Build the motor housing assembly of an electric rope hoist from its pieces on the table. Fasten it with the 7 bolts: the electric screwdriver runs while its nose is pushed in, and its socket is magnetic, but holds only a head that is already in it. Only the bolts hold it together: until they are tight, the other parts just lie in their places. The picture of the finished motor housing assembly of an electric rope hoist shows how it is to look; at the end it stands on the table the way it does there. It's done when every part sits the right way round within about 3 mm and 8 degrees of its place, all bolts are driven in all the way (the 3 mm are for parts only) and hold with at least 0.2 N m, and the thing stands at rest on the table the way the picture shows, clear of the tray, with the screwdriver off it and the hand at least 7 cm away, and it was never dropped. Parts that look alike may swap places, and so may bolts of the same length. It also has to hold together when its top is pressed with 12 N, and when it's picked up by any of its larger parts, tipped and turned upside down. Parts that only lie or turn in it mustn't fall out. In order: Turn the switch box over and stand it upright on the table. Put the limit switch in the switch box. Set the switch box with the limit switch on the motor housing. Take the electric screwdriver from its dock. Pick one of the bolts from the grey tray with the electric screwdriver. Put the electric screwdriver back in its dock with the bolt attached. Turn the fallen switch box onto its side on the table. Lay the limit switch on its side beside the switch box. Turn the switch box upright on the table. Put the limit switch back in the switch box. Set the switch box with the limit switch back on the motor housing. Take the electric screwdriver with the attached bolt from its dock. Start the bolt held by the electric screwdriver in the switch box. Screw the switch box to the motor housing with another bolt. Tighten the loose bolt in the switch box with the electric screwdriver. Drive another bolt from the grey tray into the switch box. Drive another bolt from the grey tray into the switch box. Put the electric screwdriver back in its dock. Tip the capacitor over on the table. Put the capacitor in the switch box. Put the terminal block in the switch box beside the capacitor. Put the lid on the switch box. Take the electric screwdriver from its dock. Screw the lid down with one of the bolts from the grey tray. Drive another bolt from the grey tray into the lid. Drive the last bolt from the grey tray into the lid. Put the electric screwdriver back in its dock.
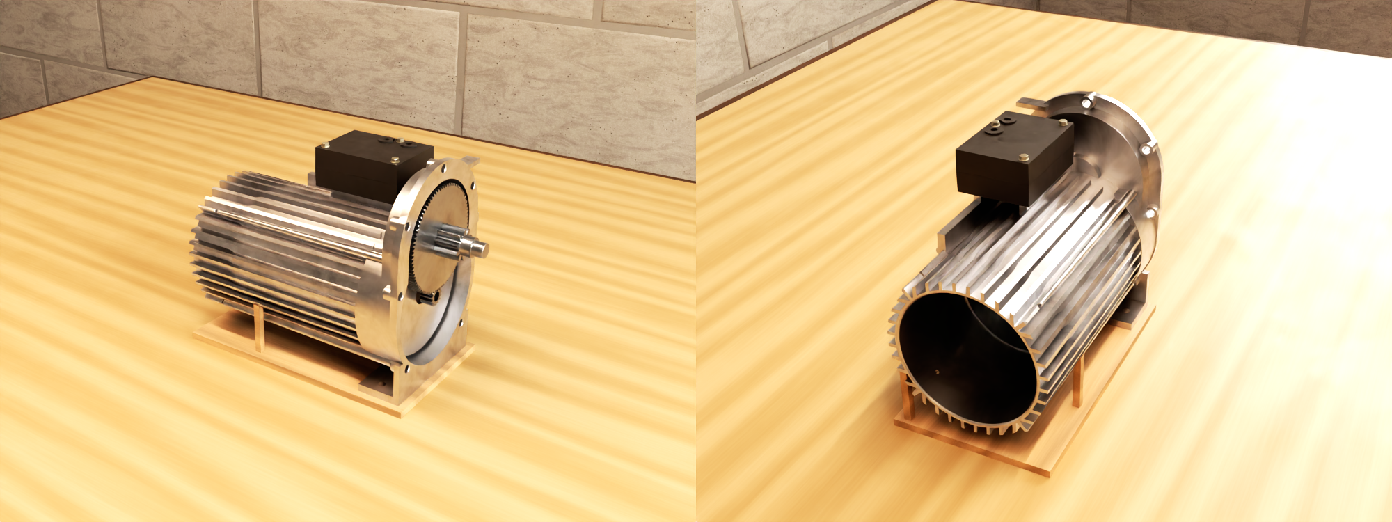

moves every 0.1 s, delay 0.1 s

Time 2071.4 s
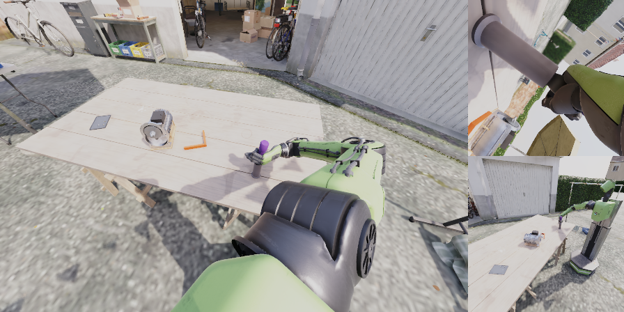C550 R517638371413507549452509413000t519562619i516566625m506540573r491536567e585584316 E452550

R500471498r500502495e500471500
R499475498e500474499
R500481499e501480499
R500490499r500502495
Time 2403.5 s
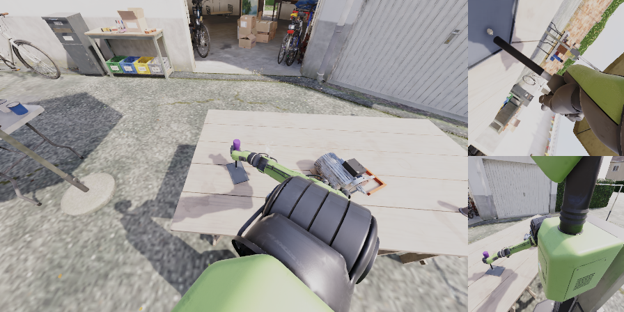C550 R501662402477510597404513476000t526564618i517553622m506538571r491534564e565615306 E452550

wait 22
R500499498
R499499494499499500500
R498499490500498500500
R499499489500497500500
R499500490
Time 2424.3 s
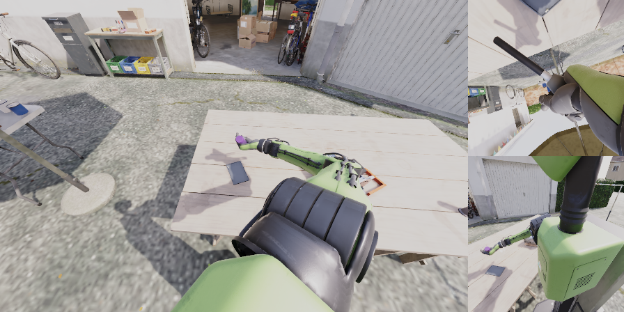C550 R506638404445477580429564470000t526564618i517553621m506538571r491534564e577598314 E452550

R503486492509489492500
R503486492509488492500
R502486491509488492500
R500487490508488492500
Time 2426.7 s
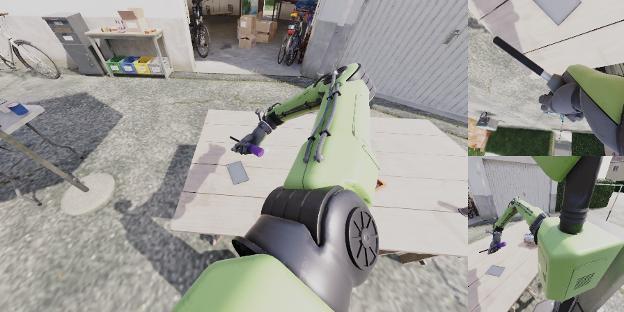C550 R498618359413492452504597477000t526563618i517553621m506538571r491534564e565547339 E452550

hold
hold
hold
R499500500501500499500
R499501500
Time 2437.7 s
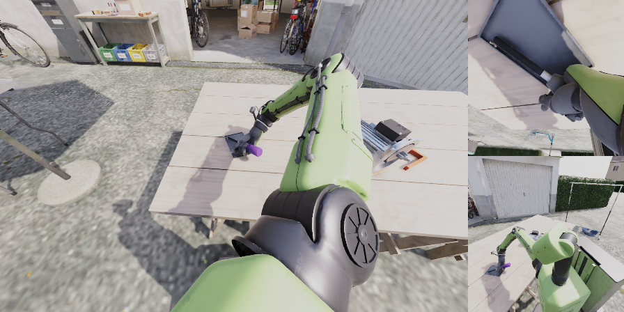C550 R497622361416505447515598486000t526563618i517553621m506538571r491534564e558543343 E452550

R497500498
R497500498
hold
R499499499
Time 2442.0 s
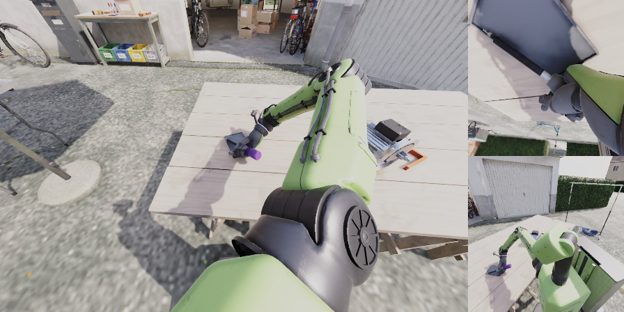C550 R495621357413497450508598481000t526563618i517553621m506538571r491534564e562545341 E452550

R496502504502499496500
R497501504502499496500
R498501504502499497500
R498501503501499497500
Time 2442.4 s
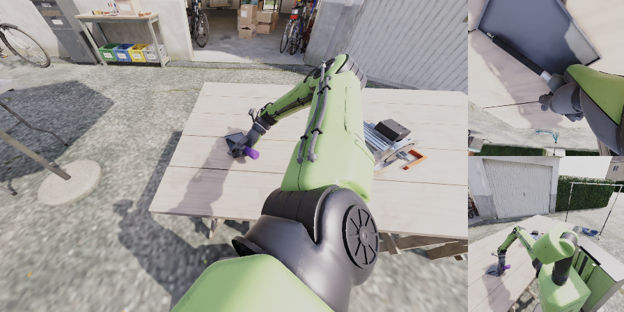C550 R494622359414503449513598485000t526563618i517553621m506538571r491534564e559543342 E452550

R498501503501499497500
R498501504501499497500
R499500504501499497500
R498501503500498495500
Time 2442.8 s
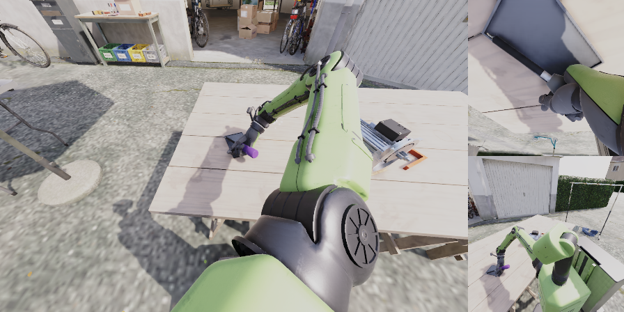C550 R493623361415508448516598488000t526563618i517553621m506538571r491534564e556542343 E452550

R497502503499496492500
R497501503499497493500
hold
R498501501500498498500
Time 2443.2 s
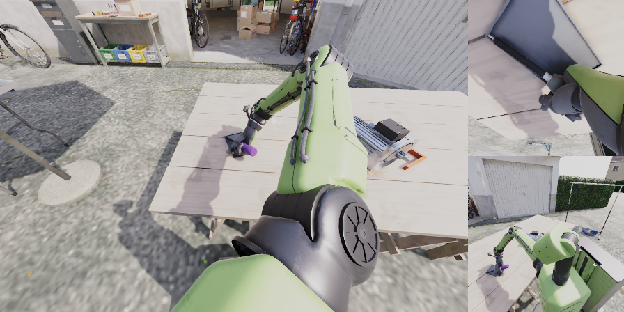C550 R493624362417515446524596489000t526563618i517553621m506538571r491534564e551540346 E452550

R497501501500498497500
R497501502500498497500
R497501502500497497500t494518489
R498501502500497498500
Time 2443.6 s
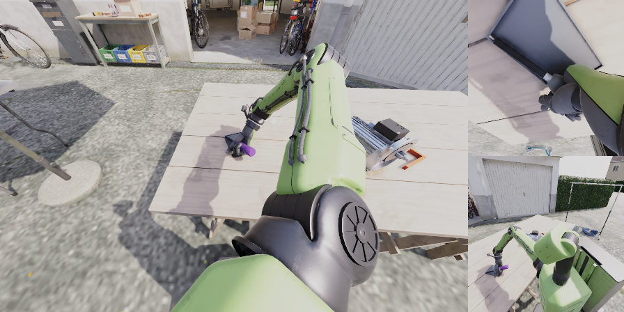C550 R491625364418518446527596491000t526563618i517553621m506538571r490535564e548539346 E452550

R499501502499497498500
R500500501499497498500
R500500500
R501499500498497499500r500502495
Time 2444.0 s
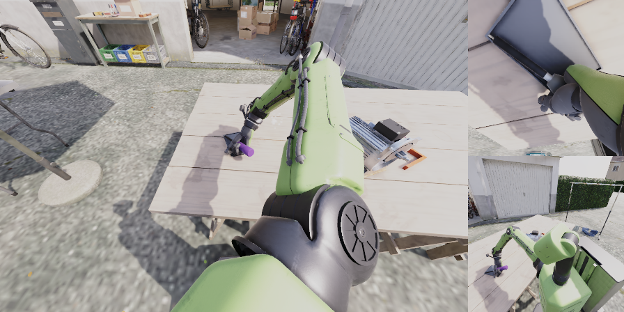C550 R490626364418522446529595494000t527562618i517551621m506538571r490535565e546538347 E452550

hold
R501498500
R501498499r500502496
R503496497496498501500
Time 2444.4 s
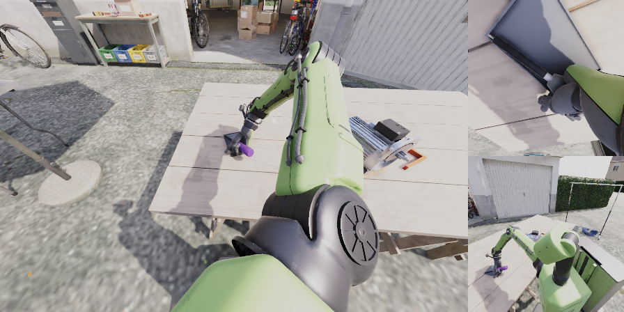C550 R490627365419522446530595495000t527562619i517551621m506538571r490535565e546538347 E452550

R506494495494499503500
R506494495
hold
R502498497497499500500
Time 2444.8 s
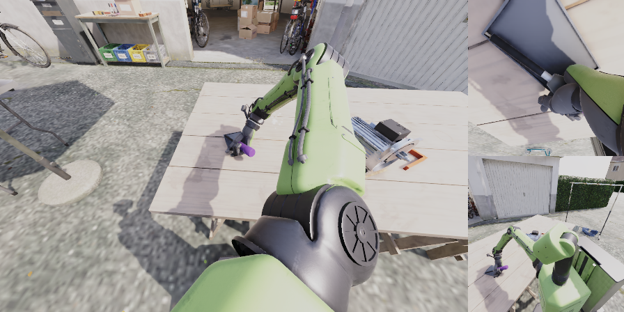C550 R491625363418518446527596492000t527562619i517551621m506538571r490535565e548539346 E452550

hold
hold
hold
hold
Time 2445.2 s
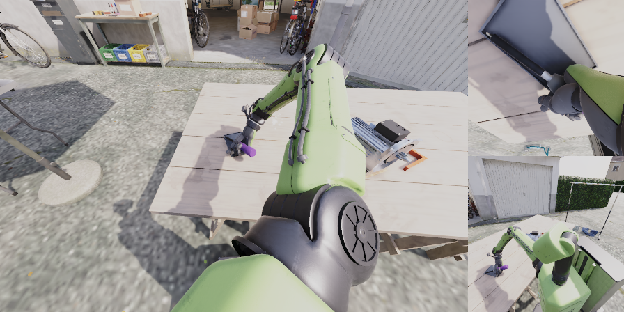C550 R492625362418517445526596491000t527562619i517551621m506538571r490535565e549539345 E452550

hold
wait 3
R500499499499500501500
R503497498499502505500
R505495497498504507500
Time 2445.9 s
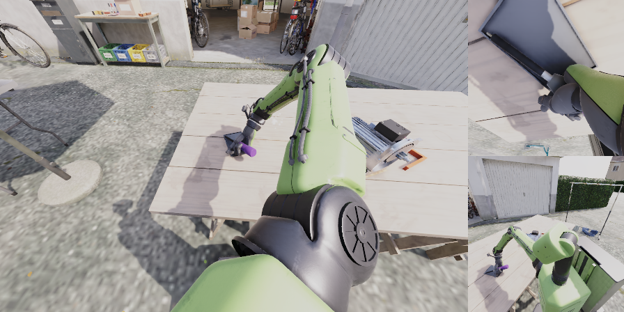C550 R492624362418515445524597490000t527562619i517551621m506538571r490535565e550539345 E452550

R505494497498503506500
R503494497498502504500
R502493497496502504500
R503492496496502505500
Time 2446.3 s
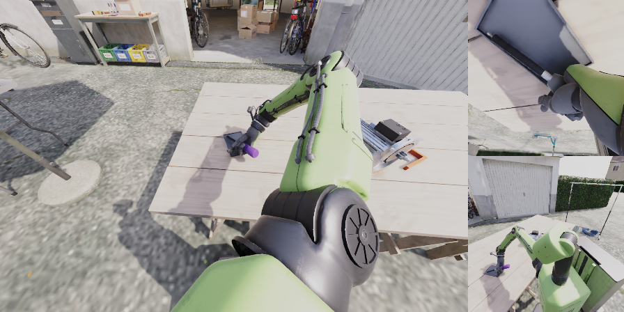C550 R494622361414505449514598486000t527562619i517551621m506538571r490535565e557542343 E452550

R505493495496501505500
R504495495496501504500
hold
R500500499
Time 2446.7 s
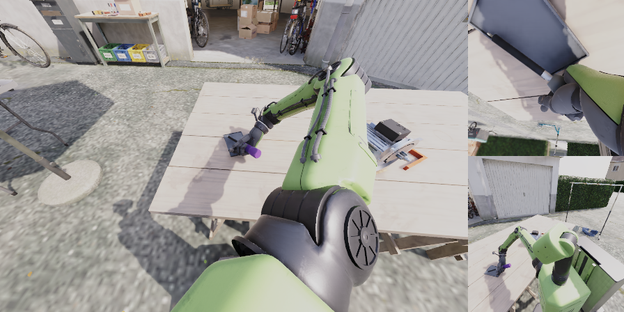C550 R496619359413496451507598480000t527562619i517551621m506538571r490535565e562544341 E452550

hold
hold
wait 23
R499499501
R500490501498501503500
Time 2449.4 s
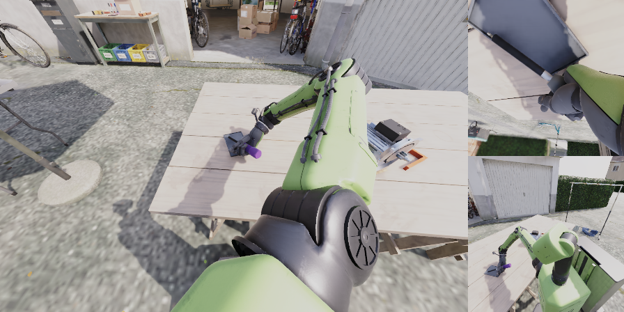C550 R496619359413496451507598480000t527562619i517551621m506538571r490535565e562545341 E452550

R501480502495502507500
R501483502496502505500
hold
R500499500500500500500
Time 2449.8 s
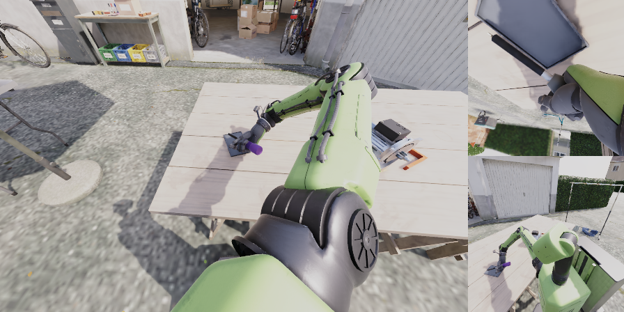C550 R496613360413487453500597475000t527562619i517551621m506538571r490535565e565546339 E452550

hold
R500499500
hold
hold
hold
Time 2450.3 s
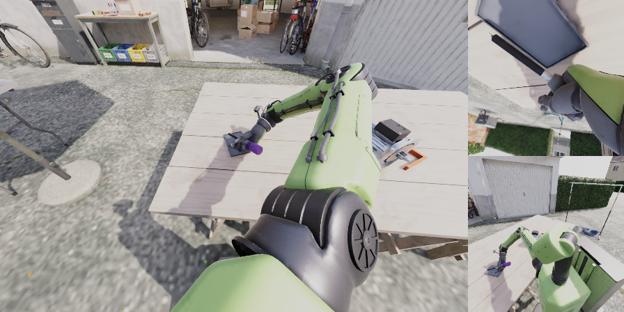C550 R497612360413487453499597474000t527562619i517551621m506538571r490535565e566546339 E452550

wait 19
R499498500
R499492500e500494500
R499485500e500486500
R500481499e500482500
R500484499
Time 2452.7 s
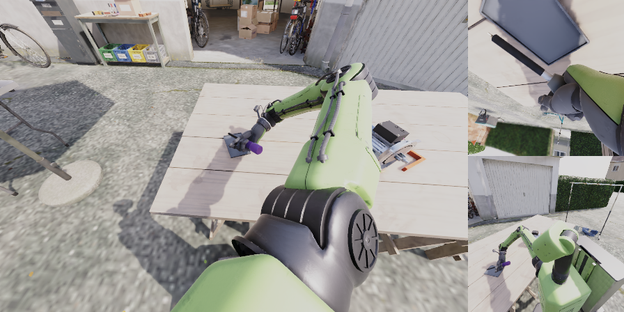C550 R496612360413486453499597474000t527562619i517551621m506538571r490535565e566546339 E452550

R500491500
hold
hold
hold
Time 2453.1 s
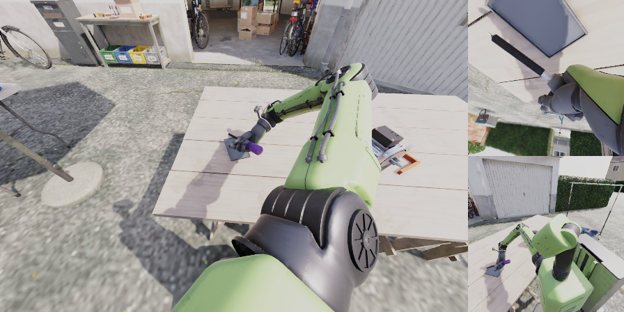C550 R497613360413487453499597474000t527562619i517551621m506538571r490535565e566546339 E452550

hold
hold
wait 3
R501497505499502498500
R503495514498505497500t493519488
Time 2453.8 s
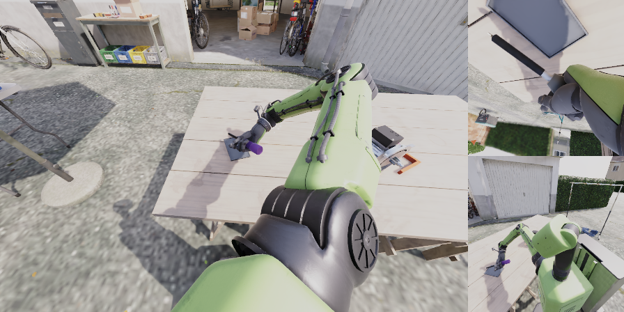C550 R497612360413487453499597474000t527562619i517551621m506538571r490535565e566546339 E452550

R506491524497509495500
R508487531495512493500
R509485534494514493500
R510484533494515494500
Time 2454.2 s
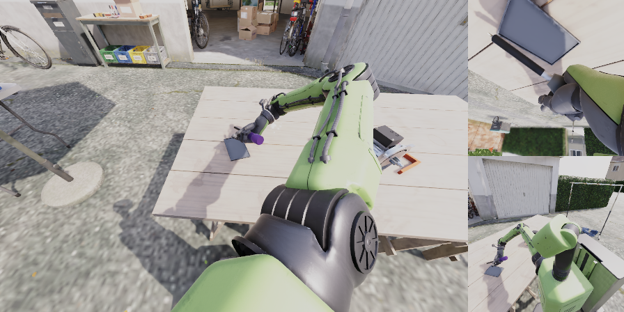C550 R500608372406491467502595468000t527562618i517551621m506538571r490535565e567546338 E452550

R512483531493515495500
R513482530493514495500
R513482529493514496500
R514481528492515497500
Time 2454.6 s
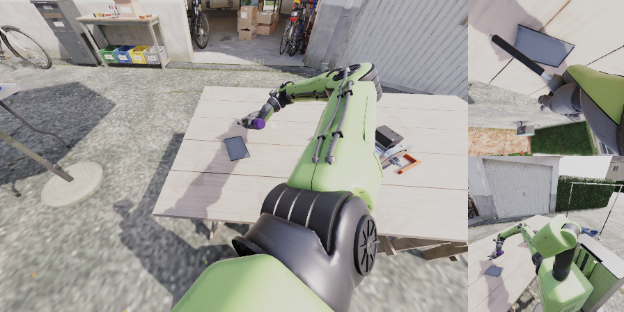C550 R505601387401496489501591458000t527562618i517551621m506538571r490535565e568546338 E452550

R516480526491515497500
R518478525492514498500
R518478523492514499500
R518479521491514499500
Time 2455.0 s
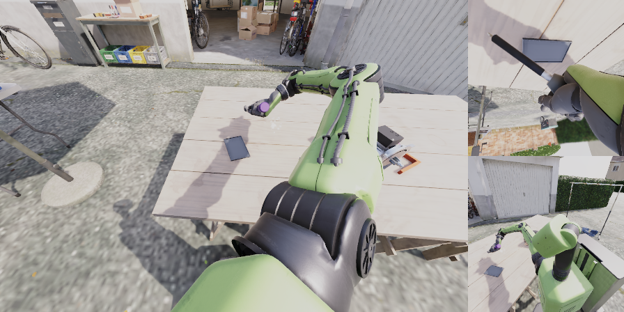C550 R513593399401499511493585447000t527562618i517551621m506538571r490535565e569545337 E452550

R519479520491514499500
R521479519491514500500
R522479516490514501500
R522479515490514501500
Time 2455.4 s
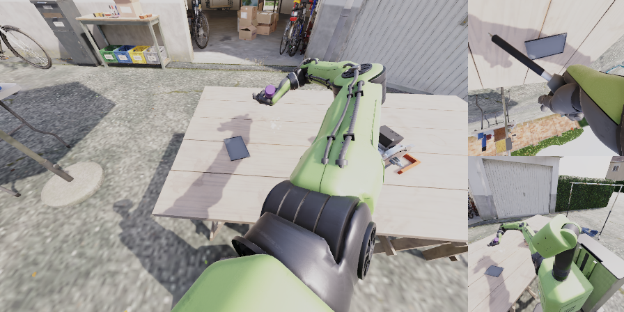C550 R523584409405502532481576438000t527562618i517551621m506538571r490535565e570545336 E452550

R522481513490513502500
R523482511490513503500
R523482509490512503500
R523482509490512503500
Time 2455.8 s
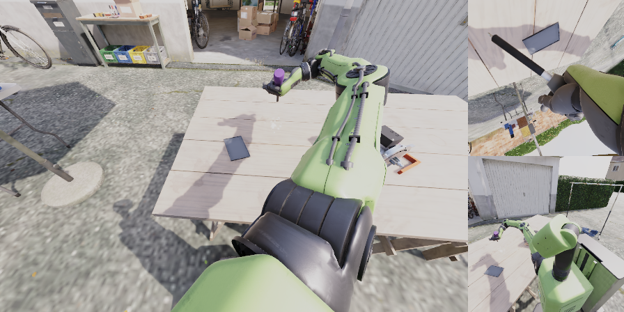C550 R533576415413505550465565432000t527562618i517551621m506538571r490535565e571545335 E452550

R523482507490513504500
R523483506490512505500e502501499
R524484504489512505500
R525485503489512505500
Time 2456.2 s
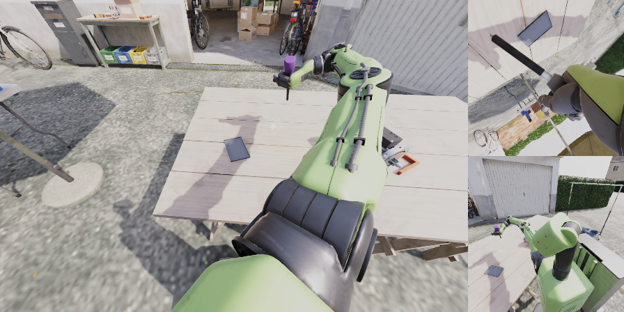C550 R544570418423509564449551431000t527562618i517551621m506538571r490535565e572545335 E452550

R524484502490511505500
R523487499489511506500
R523487499489511507500
R524488498489511507500r500502495
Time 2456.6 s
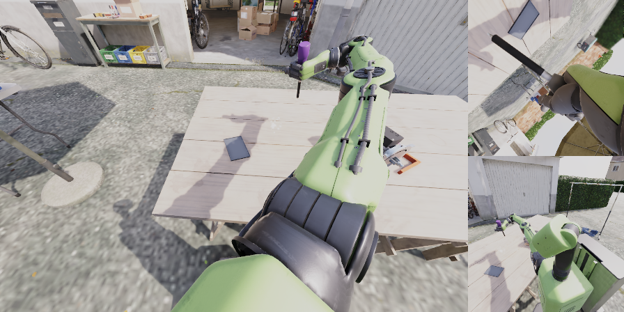C550 R556564419434514574433535434000t527562618i517551621m506538571r491535565e573546334 E452550

R521489497491509506500
R516491496493507505500
R509494497495504504500
hold
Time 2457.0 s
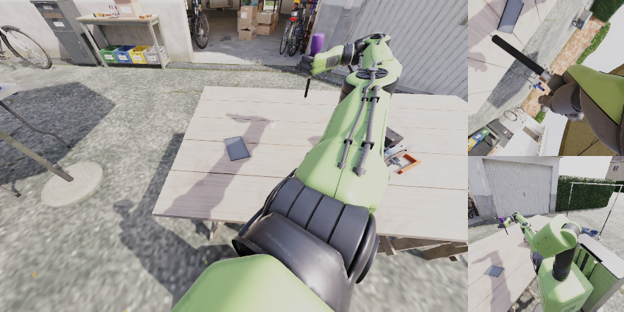C550 R565560418442518580423520440000t527562618i517551621m506538571r491535565e573546334 E452550

Ri504482490
hold
R500499499
B500500498
R504499498499501500500 B500500491
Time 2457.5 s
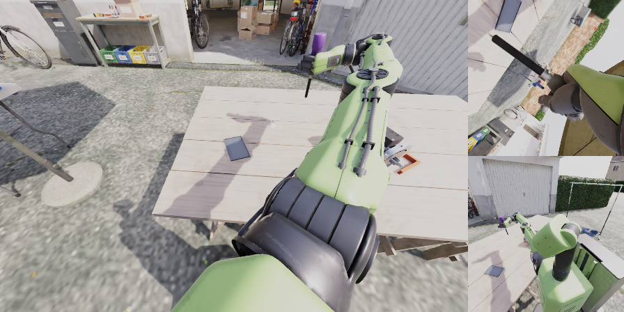C550 R565560418443518580422519440000t527562618i517551620m506538571r491535565e573546334 E452550

R514499494499503500500 B500500477
R528499488499504500500 B500500463
R536499484500506499500 B500500450
R533499485500506499500 B500500441
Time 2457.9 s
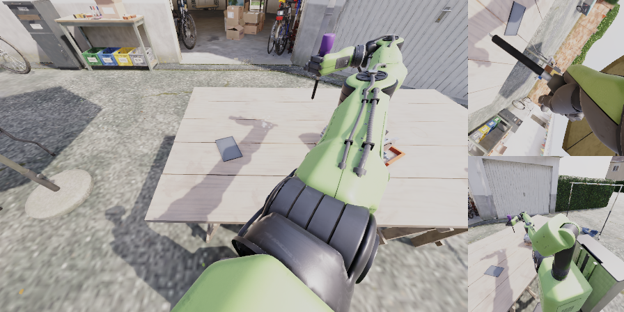C550 R574560415447518583419518444000t527562618i517551620m506538571r491535564e572547335 E452550

R518501494500505500500 B500500434
R505503501500504500500 B500500429
R501503503 B500500427
R501502501499502500500 B500500428
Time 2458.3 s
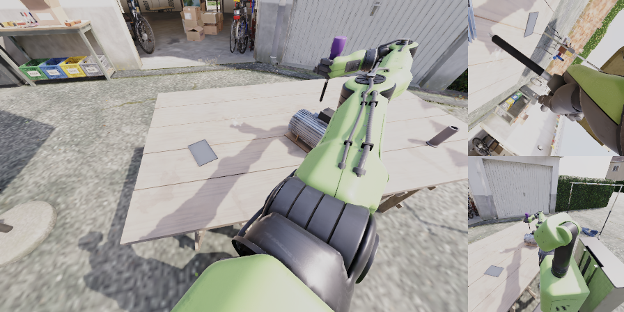C550 R581561413452518586416519450000t527562618i517551620m506538571r491535564e571549335 E452550

B500500433
R498497498500500500500 B500500440
R496495497500498499500 B500500449
R495493496499497499500 B500500460
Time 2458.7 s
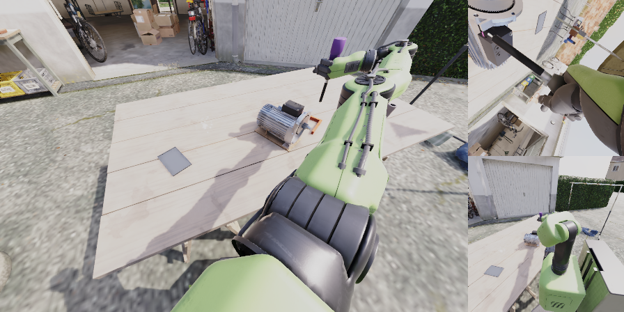C550 R581561414452517586415518450000t527562618i517551620m506538570r491535564e572549335 E452550

R489493499499496499500 B500500472
R476496508500495499500 B500500487
R465498514499494499500
R465499513499494500500
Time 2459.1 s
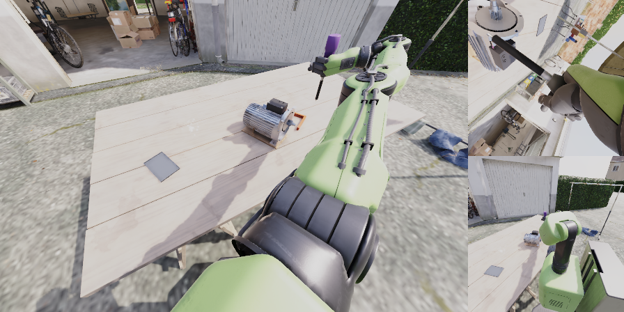C550 R573560415447518583419519444000t527562618i517551620m506538570r491535564e573548334 E452550

R477499507
R489499502500498500500
hold
hold
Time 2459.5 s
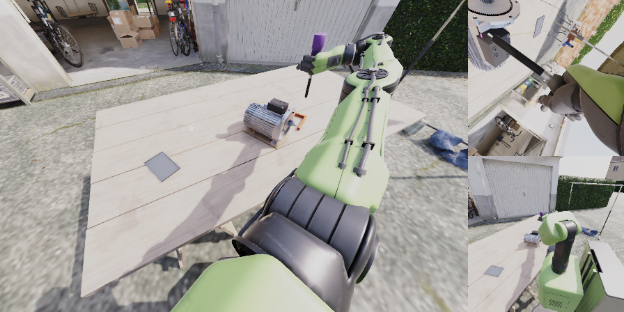C550 R565560418443518580422518440000t527562618i517551620m506538570r491535564e573546334 E452550

hold
R500498499
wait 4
R499499499
hold
R499498499499500500500
hold
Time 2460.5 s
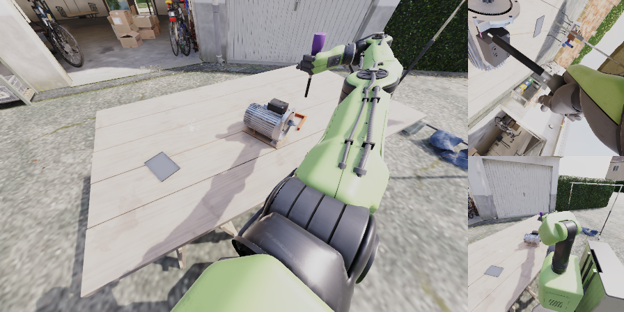C550 R565560418443518580422518440000t527562618i517551620m506538570r491535564e573546334 E452550

R499499499
hold
hold
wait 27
R499498501500501503500
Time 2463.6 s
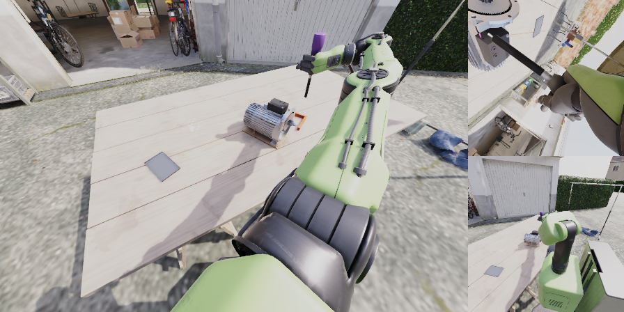C550 R565560418443518580422518440000t527562618i517551620m506538570r491535564e573546334 E452550

R499497503502502509500i503483491
R495498505503502510500
R488500507
R483501509i503483491
